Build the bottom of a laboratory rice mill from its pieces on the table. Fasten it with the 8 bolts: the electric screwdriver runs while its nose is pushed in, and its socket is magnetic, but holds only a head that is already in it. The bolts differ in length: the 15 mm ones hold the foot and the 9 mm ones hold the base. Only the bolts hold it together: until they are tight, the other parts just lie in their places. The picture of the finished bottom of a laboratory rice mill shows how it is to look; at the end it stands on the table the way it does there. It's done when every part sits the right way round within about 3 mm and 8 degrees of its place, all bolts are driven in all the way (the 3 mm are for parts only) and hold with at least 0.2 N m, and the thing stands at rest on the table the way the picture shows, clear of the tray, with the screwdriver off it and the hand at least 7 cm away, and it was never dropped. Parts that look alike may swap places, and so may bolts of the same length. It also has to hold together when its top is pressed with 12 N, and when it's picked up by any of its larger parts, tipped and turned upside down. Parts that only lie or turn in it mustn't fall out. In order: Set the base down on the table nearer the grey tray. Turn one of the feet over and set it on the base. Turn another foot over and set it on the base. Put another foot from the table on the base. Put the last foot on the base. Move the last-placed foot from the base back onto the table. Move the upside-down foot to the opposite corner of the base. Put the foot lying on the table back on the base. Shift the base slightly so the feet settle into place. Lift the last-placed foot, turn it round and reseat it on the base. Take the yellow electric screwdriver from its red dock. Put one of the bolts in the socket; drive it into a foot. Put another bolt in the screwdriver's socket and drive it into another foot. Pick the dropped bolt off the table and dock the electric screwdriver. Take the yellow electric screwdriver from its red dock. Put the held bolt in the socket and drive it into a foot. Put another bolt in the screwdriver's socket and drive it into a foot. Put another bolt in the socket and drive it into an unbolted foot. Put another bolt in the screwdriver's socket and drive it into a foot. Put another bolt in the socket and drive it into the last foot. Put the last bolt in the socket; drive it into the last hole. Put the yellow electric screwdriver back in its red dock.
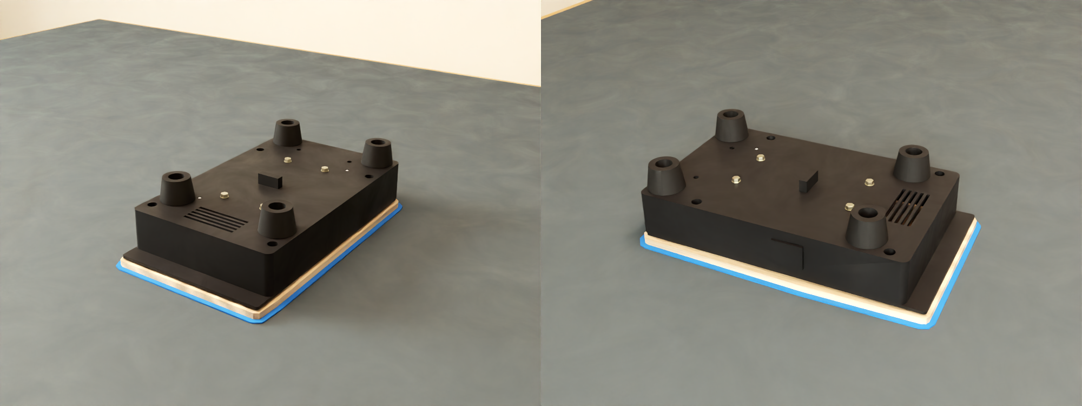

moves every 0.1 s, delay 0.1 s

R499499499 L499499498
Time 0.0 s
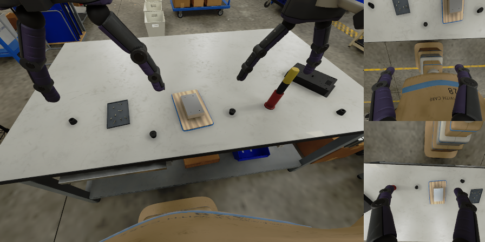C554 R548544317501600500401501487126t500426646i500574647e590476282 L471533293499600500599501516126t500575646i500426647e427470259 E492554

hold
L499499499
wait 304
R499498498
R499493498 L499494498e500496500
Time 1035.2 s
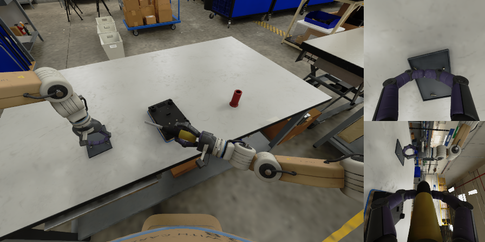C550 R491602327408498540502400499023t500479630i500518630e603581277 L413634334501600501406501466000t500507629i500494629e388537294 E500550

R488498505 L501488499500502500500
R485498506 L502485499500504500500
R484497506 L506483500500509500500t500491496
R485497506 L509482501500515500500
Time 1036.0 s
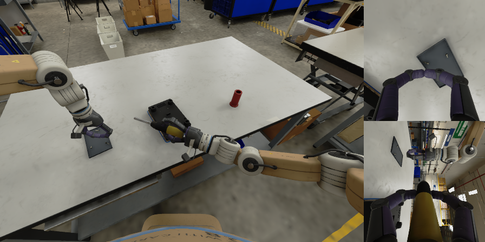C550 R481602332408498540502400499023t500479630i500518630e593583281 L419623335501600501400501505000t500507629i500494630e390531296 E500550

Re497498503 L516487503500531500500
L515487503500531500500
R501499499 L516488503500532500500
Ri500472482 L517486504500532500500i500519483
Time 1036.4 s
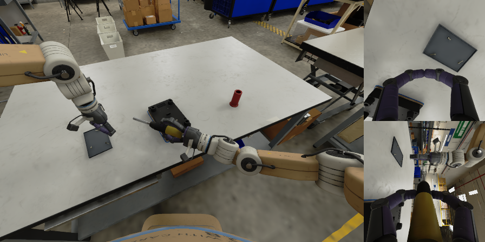C550 R480602332408498540502400500023t500479630i500518630e592583282 L425618337501600500413501549000t500507629i500494630e395526298 E500550

L517486504500532500500e519487506
L517486504500532500500t500492496
L517486504500531500500
L518487505500532500500
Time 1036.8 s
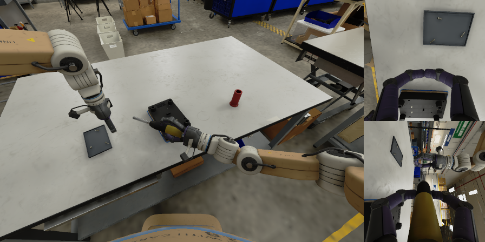C550 R480601332408498540502400499023t500479630i500518631e592583282 L432613340501600499446501584000t500507629i500494630e402520300 E500550

L517488504500532500500
L516488503500531500500
L517488503500532500500
L516488504501531500500
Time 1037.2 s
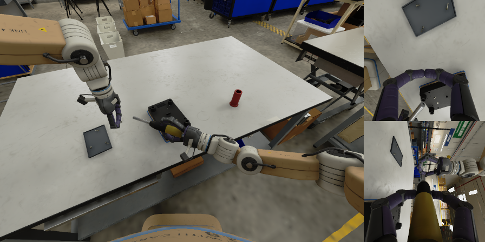C550 R480601332408498540502400499023t500479630i500518631e592583282 L439608342500600499491501600000t500507629i500494630e409516301 E500550

L515489504501528500500
L513490502500524500500
L509493501500517500500
L506495501500511500500
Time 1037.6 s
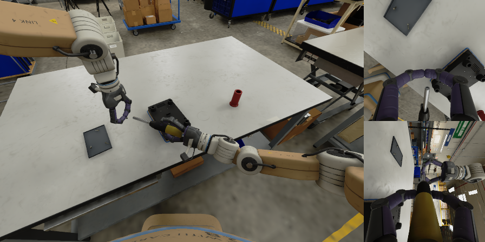C550 R480601332408498540502400499023t500479630i500518631e592583282 L445604344500600499530501595000t500507629i500494630e416512302 E500550

L502497500500505499500
L500498499
L500498498500500500500
L500498499
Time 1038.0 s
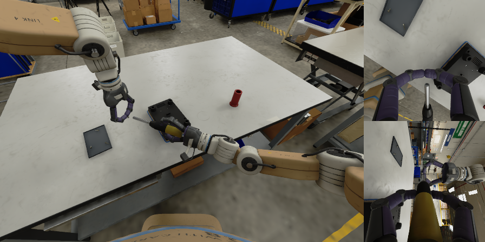C550 R480601332408498540502400500023t500479630i500518631e592583282 L446603344500600499536501593000t500507629i500494630e417511302 E500550

hold
Li500519482
hold
L500499498
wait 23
Li500519481
hold
hold
hold
hold
hold
hold
hold
Lt500492497
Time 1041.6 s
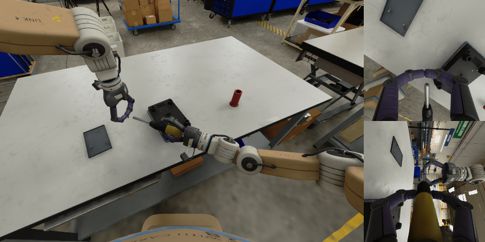C550 R480601332408498540502400499023t500479630i500518631e592583282 L446603345500600499536501593000t500507629i500494630e418511302 E500550

hold
Lt500488492i500515491
Li500515490
Li500516490
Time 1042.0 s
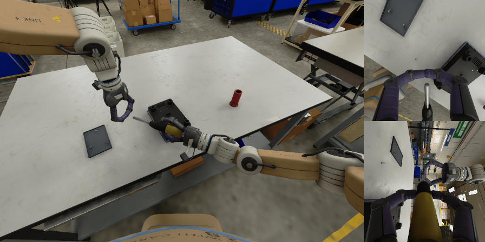C550 R480601332408498540502400499023t500479630i500518631e592583282 L446603345500600499536501593000t500505628i500496629e418511302 E500550

Lt500490493i500517489
hold
Lt500489493i500517488
hold
Li500517488
Lt500489492
Li500518487
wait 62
R501498500 L499499499t500486490i500521484
R504498502 L497499500t500483486i500525478
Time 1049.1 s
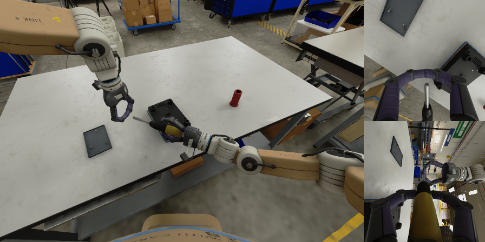C550 R480601332408498540502400499023t500479630i500518631e592583282 L446603345500600499536501593000t500504629i500496630e418511302 E500550

R500498498 L501498498t500484487i500525479
Lt500485489i500523482
Lt500486489
Lt500487490i500521484
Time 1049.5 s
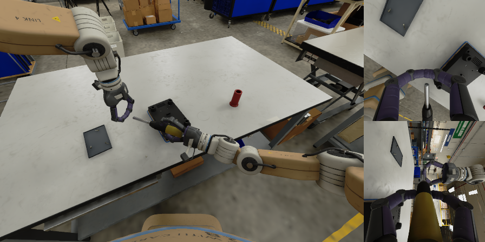C550 R480601332408498540502400499023t500479630i500518631e593583282 L446603344500600499536501593000t500504629i500496630e418511302 E500550

L500499499t500488491i500520486
Lt500487490i500520485
hold
Lt500488491i500519486
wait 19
Ri500471481
hold
hold
hold
hold
hold
hold
hold
hold
hold
hold
hold
hold
hold
hold
R502498501 L497499499
R506498504 L495499500
R512498509 L494501499t500491493i500515489
R517498512 L495504497t500496497i500508495
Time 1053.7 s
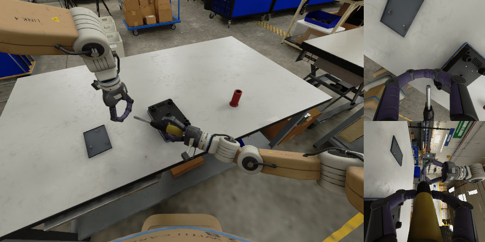C550 R481601333408498540502400499023t500479630i500518631e593582282 L445603345500600499536501593000t500504630i500496630e417511302 E500550

R522499516 L502510489t500511500i500491500
R526499519 L511518479t500513501i500487501
R526498518 L519523472i500488501
R524498516 L523525469t500505500
